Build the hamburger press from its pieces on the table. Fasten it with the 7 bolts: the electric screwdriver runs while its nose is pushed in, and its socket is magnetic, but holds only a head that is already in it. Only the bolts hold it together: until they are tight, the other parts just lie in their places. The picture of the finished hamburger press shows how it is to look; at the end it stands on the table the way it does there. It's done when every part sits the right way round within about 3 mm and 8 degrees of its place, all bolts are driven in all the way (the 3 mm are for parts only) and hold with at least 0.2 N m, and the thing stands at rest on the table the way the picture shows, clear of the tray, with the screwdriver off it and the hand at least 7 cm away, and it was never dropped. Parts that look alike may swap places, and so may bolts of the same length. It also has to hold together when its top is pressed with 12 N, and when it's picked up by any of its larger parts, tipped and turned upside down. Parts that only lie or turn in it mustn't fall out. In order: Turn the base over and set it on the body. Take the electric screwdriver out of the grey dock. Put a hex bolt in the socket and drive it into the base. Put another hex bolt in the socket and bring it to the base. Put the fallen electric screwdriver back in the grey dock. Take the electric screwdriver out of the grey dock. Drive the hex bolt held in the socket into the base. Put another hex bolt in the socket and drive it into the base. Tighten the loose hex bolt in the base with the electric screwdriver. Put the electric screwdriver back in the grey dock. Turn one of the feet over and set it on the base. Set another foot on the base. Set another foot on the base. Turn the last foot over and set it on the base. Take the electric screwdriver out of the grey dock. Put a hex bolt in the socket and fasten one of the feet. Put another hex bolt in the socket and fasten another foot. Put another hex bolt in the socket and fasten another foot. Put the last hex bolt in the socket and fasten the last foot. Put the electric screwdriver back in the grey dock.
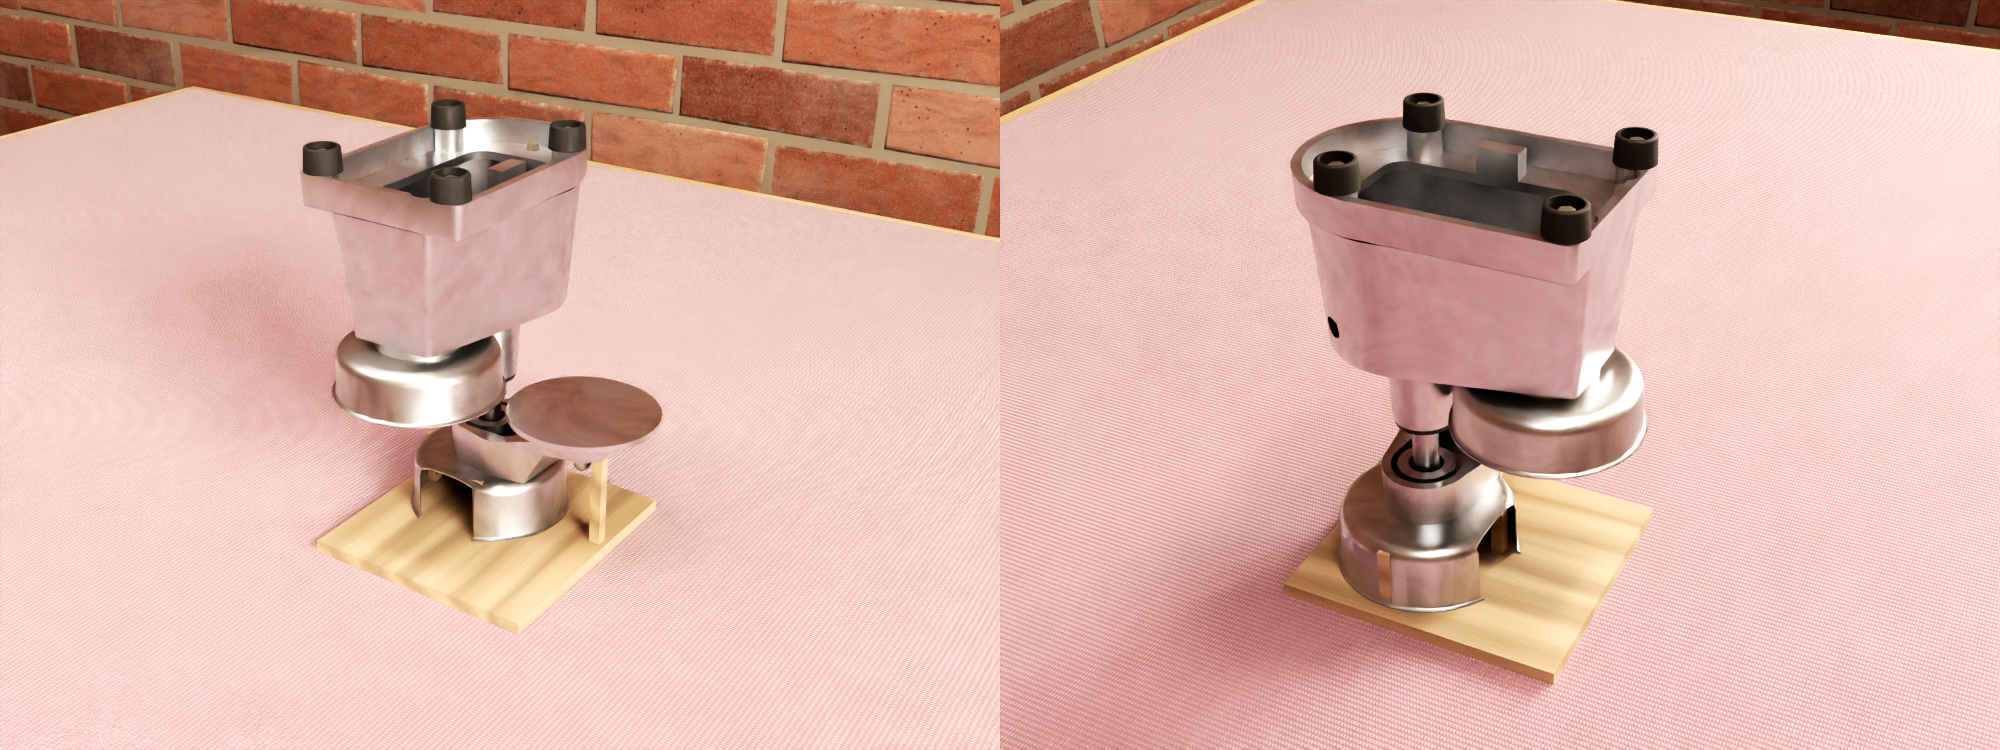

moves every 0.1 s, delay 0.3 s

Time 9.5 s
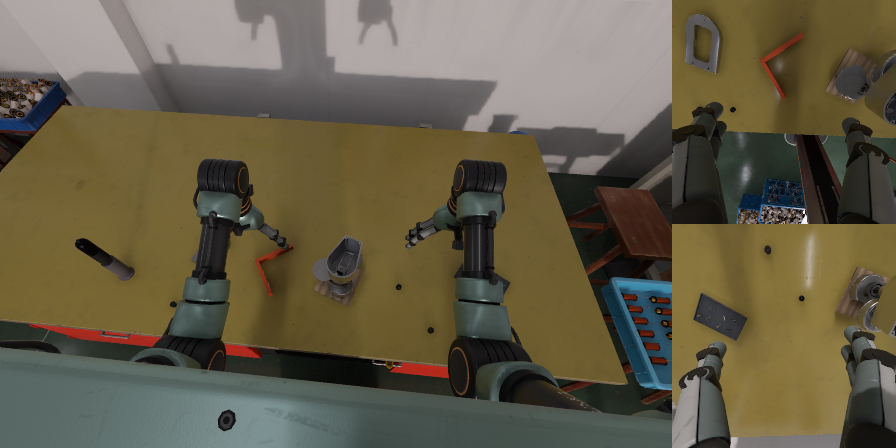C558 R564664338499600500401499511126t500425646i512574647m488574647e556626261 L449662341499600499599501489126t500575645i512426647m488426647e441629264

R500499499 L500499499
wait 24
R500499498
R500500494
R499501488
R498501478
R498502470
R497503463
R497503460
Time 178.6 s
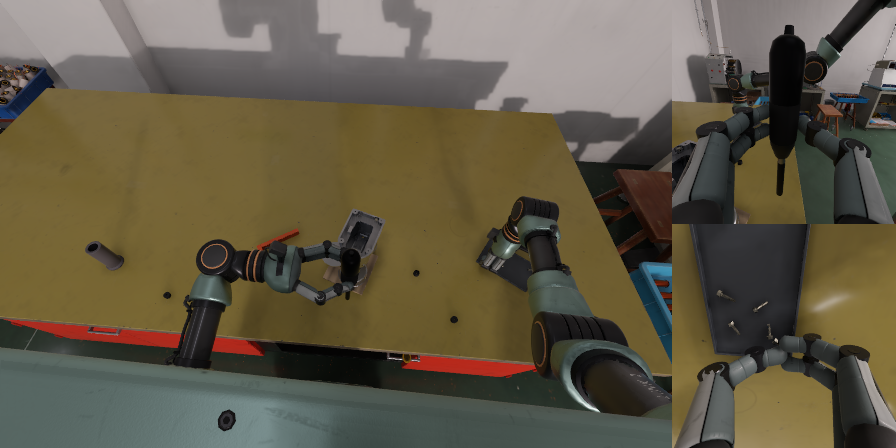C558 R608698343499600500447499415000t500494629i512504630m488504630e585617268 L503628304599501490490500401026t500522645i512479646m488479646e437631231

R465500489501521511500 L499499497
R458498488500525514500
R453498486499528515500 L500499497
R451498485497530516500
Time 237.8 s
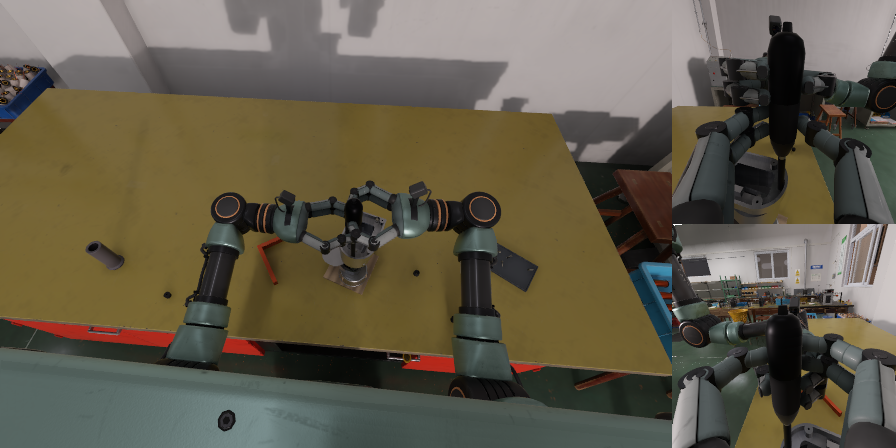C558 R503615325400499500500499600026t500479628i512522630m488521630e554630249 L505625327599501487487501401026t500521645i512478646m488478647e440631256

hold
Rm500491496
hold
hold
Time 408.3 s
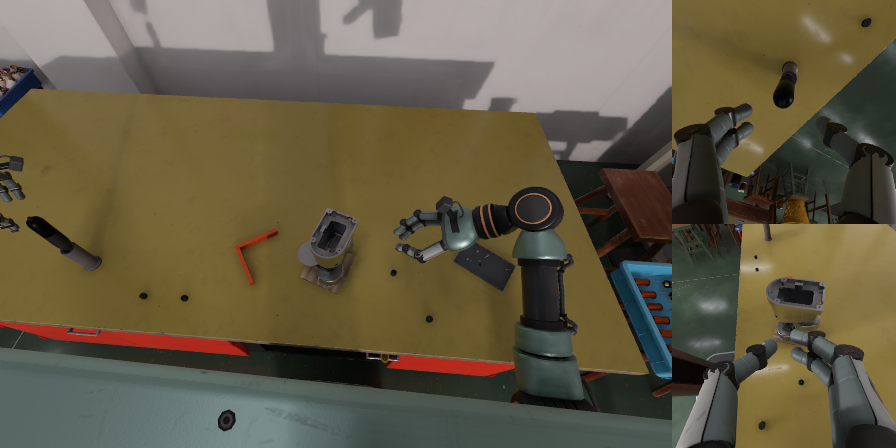C558 R533637325424564515519500598014t500484646i512515647m488515646e573629243 L324634346481598498544507411070t500544645i512457647m488457647e373582280

B500551500
B500557501
B500563501
B500566500
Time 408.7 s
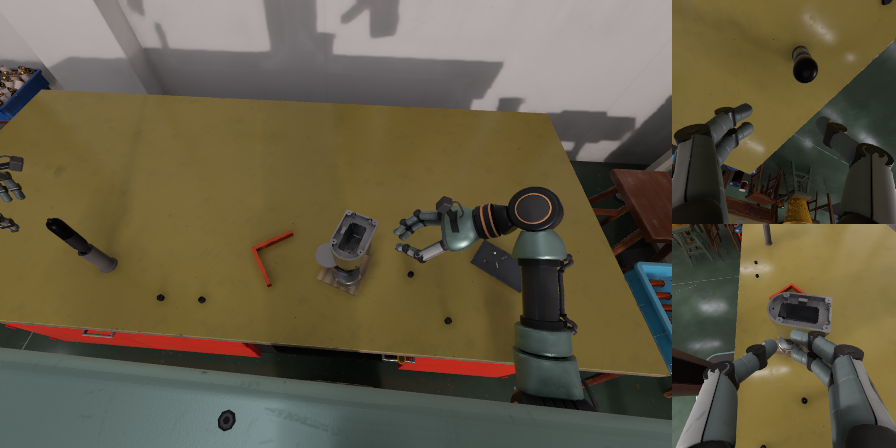C558 R534637325424564515519500598014t500484646i512515646m488515646e573629243 L324634346481598498544507411070t500544645i512457647m488457647e373582280

B500570500
B500573500
B500575501
B500573500
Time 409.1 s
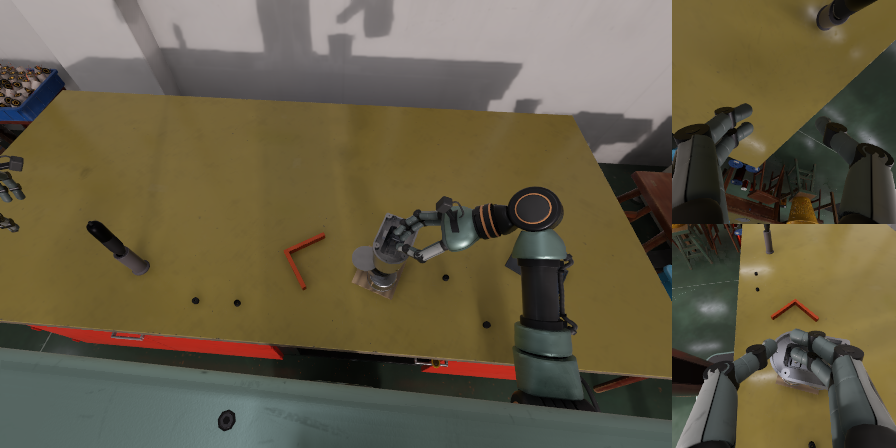C558 R534637325424564515519500598014t500484646i512515646m488515646e572629243 L324634346481598498544507411070t500544645i512457647m488457647e372582280

B500573500
B500571500
B500567501
B500561501
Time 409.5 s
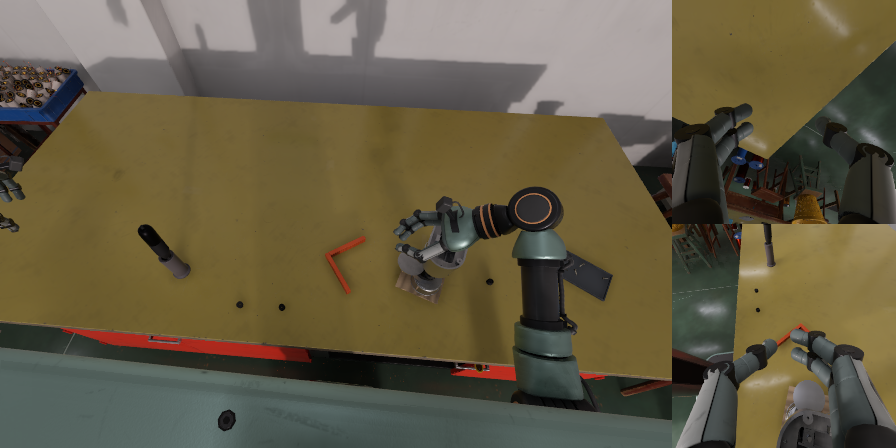C558 R534637325425564515519500598014t500484646i512515646m488515646e573629243 L324635346481598498544506411070t500544645i512457647m488457647e373582280

B500558500
B500550500
L502497498 B500543500
B500535500
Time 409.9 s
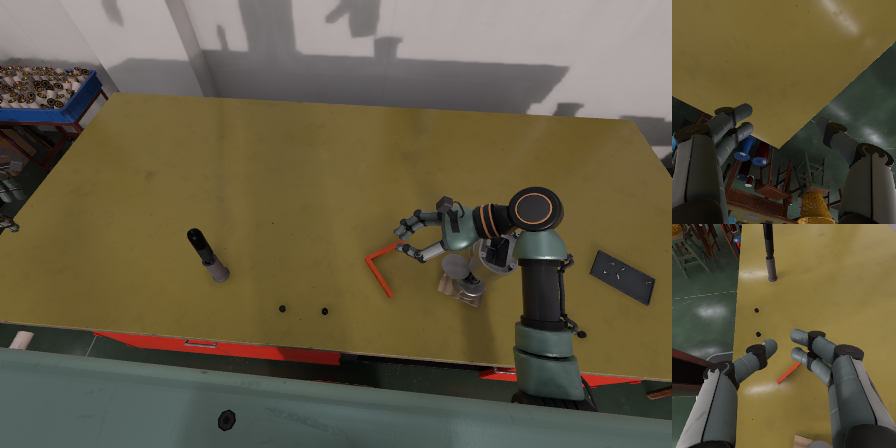C558 R534637325425564515519500598014t500484646i512515646m488515646e574629243 L324635346481598498544506411070t500544645i512457647m488457647e374583280

B500527500
B500518500
B500509500
hold
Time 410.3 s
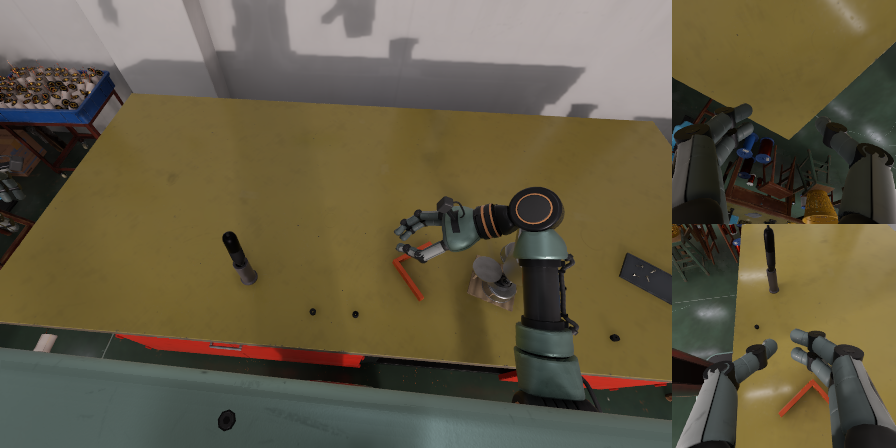C558 R535637324425564515519500598014t500484646i512515647m488515646e577629243 L325635346482598498544506410070t500544645i512457647m488457647e376582279

hold
hold
hold
hold
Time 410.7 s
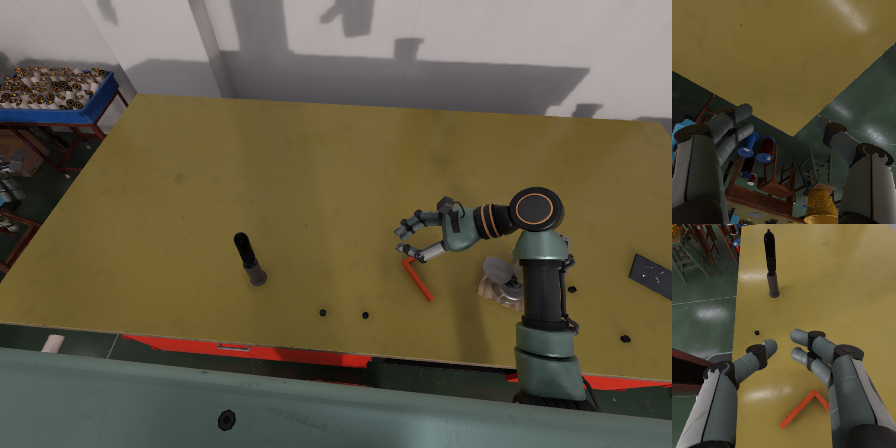C558 R534637324424564515519500598014t500484646i512515646m488515646e577629243 L324634346481598498544506411070t500544645i512457647m488457647e376582279

hold
hold
hold
hold
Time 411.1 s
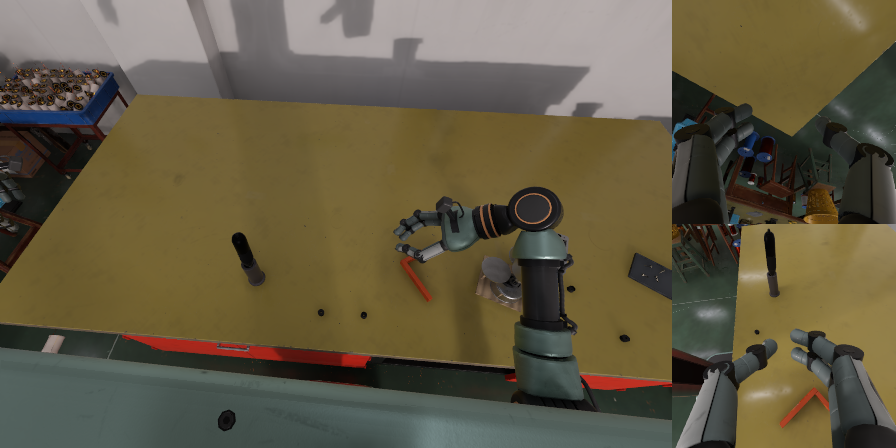C558 R534637325424564515519500598014t500484646i512515646m488515646e576629243 L324634346481598498544506411070t500544645i512457647m488457647e376582280

hold
hold
hold
L502499498t500504500i500496500m500496500
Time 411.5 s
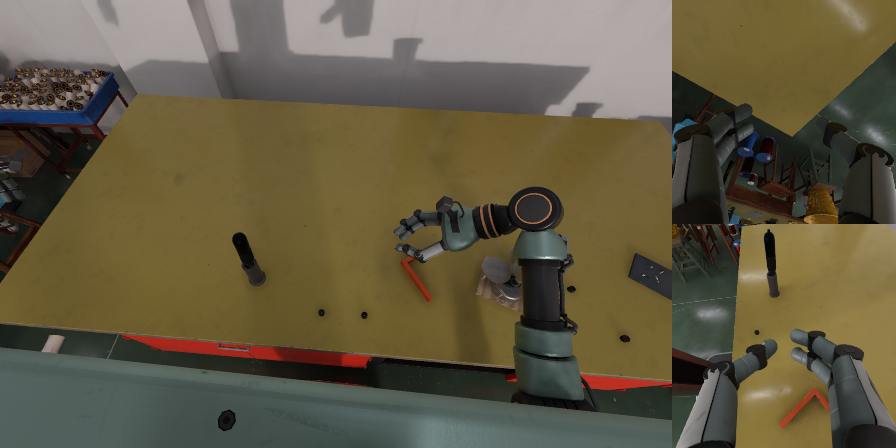C558 R534637325424564515519500598014t500484646i512515646m488515646e576629243 L324634346481598498544506411070t500544645i512457647m488457647e376582280

L505499498501500499500
L508500497501500497500t500507500i500493500m500493500
L512501496502501494500t500510500i500490500m500490500
L517503495503501492500t500506500i500493500m500493500
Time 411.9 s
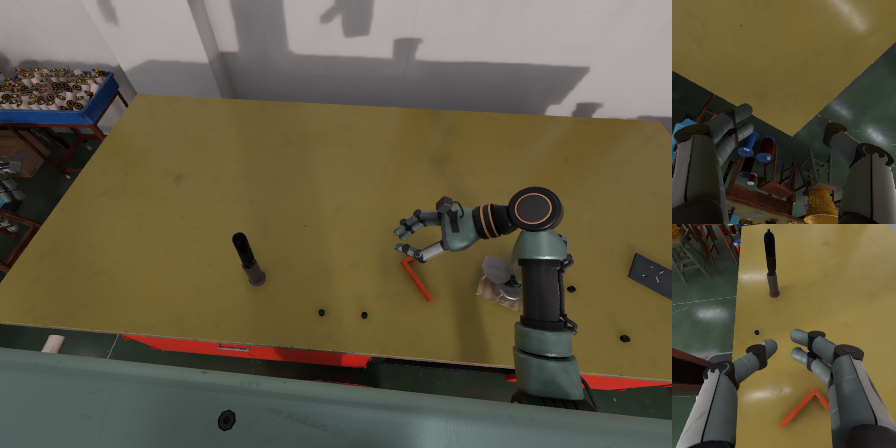C558 R534637325424564515519500598014t500484646i512515646m488515646e576629243 L324635346481598498544506411073t500546645i512456647m488456647e376583279

L523505494505501489500t500512500i500488500m500488500
L530508492506501485500t500504500i500495499m500495499
L536510490507502482500t500511500i500489499m500489499
L541511489508502480500t500509500i500492500
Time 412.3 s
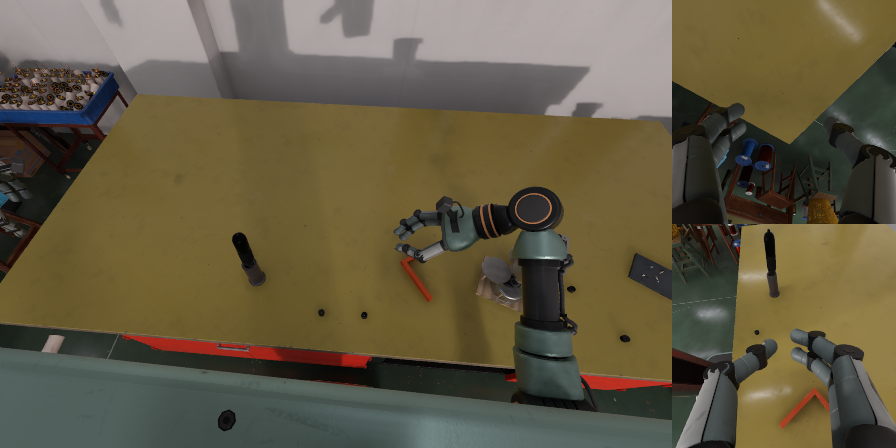C558 R534637324424564515519500598014t500484646i512515646m488515646e576629243 L330636345490600501544505410091t500554645i512447647m488447647e373583273

L544512489509502478500i500493500m500493500
L546512488510502476500t500503500
L548512488510502476500
L548513488510502476500
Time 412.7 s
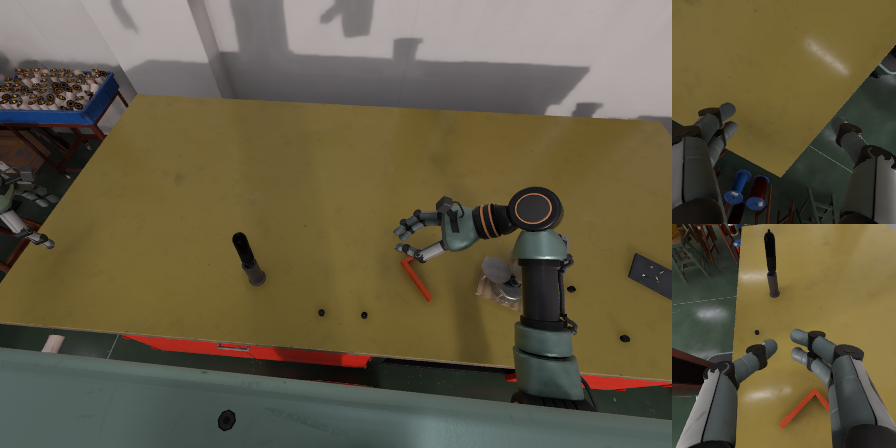C558 R534637325424564515519500598014t500484646i512515646m488515646e576629243 L345640342515598511543503410113t500566646i512435647m488436646e367578261

L550514487510502476500
L549514488510502476500
L549515489509502476500
L548515490509502476500
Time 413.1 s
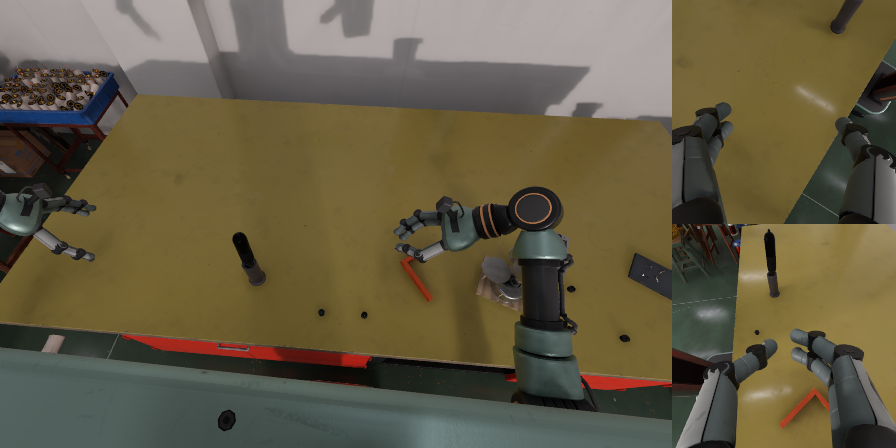C558 R534637325424564515519500598014t500484646i512515646m488515646e576629243 L367647337550583523540501409116t500567646i512434647m488434647e363572253

L549516489510502477500
L549516489510502477500
L549516489509502476500
L547515490509502477500
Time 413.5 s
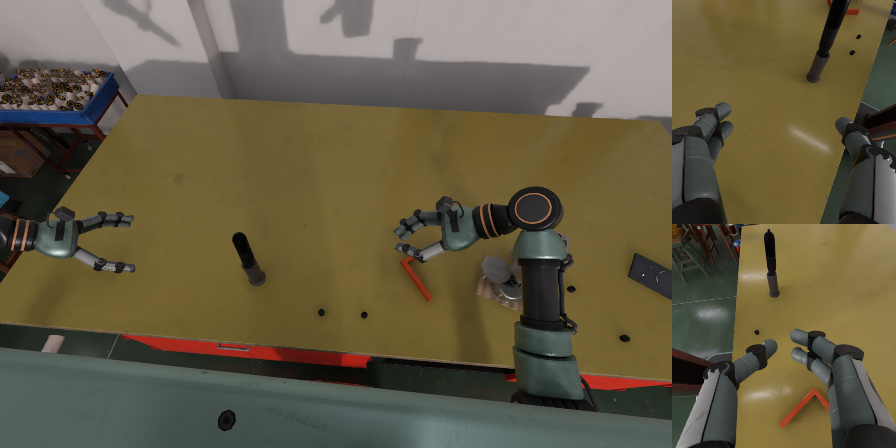C558 R534637325424564515519500598014t500484646i512515646m488515646e576629243 L384652333572563530538500408117t500568646i512434647m488434647e367585248

L549515490509502478500
L548514491509502479500
L547513493508502481500
L543510496506502485500
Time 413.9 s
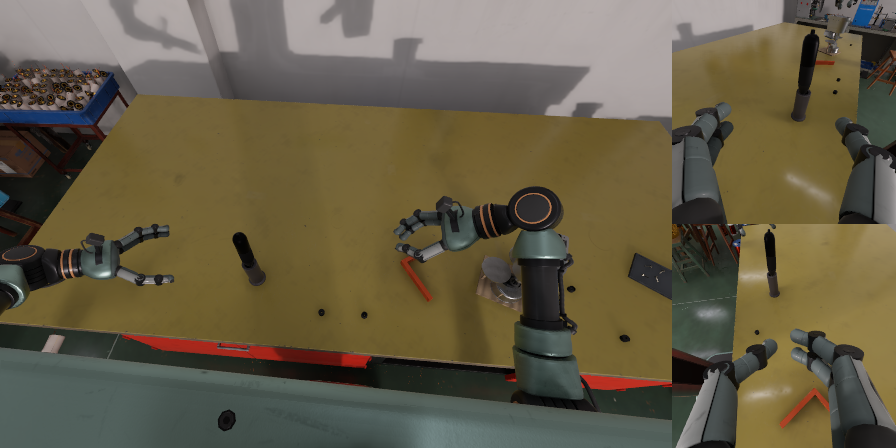C558 R534637325424564515519500598014t500484646i512515646m488515646e576629243 L404659329589531534536500407117t500568646i512434647m488434647e379604245

L536507499504501490500
L527504501502501494500
L517502501
L509500502
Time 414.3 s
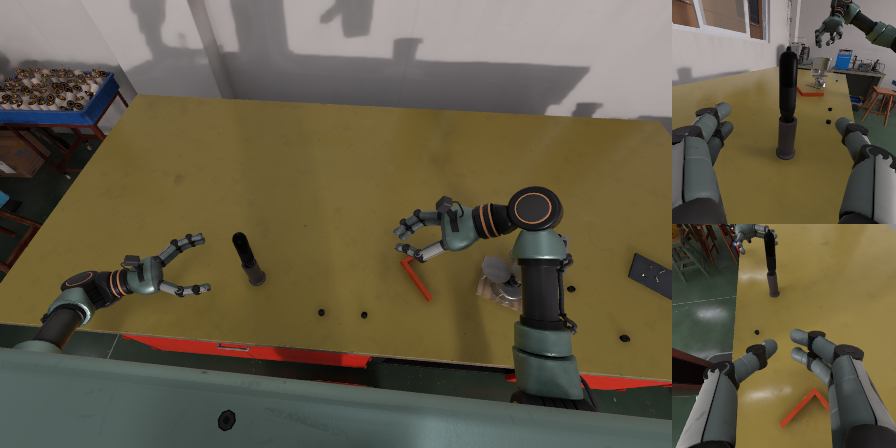C558 R534637325424564515519500598014t500484646i512515646m488515646e576629243 L422663327594504533533500406117t500568646i512434647m488434647e393617248

hold
hold
hold
hold
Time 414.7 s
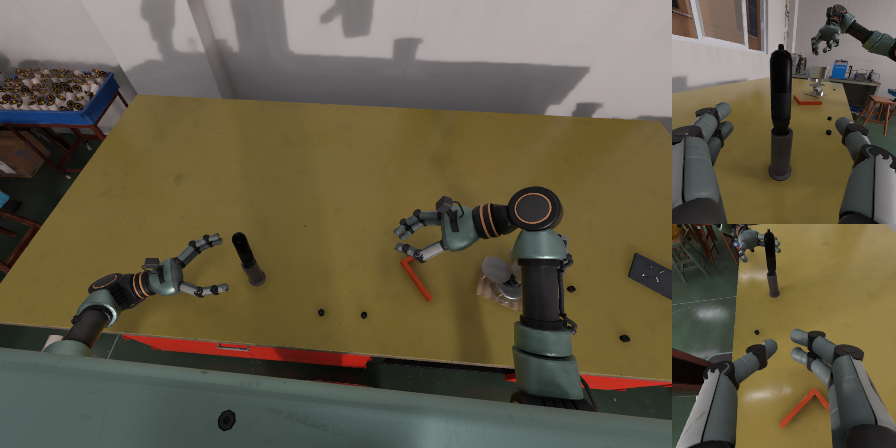C558 R534637325424564515519500598014t500484646i512515646m488515646e576629243 L428664328595500533533500405117t500568646i512434647m488434647e396618249

hold
hold
hold
hold
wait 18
